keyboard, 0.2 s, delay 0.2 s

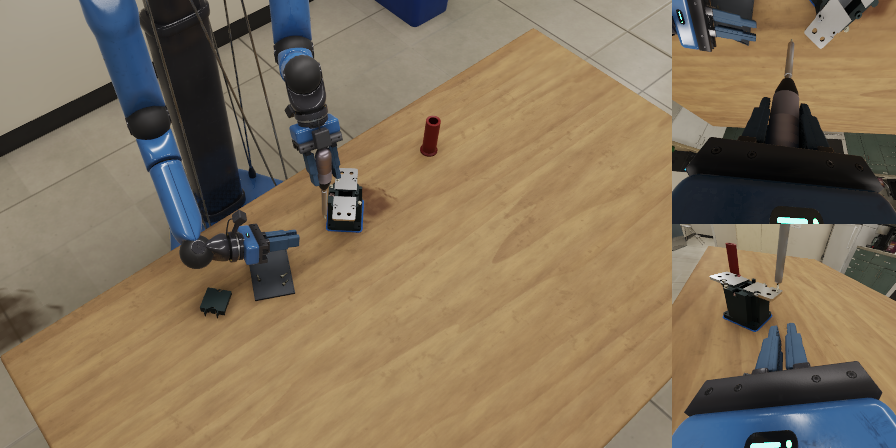R -109 1265 866, 93 22 31, 37 -33 -87, 11. L -30 1081 903, 19 88 -43, 91 0 41, 39. Base. Camera 1359, -1 81 58, 100 1 0

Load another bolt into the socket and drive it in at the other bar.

R> a1 f2 s2 k13 q7 L> d22 f5 w17 x38
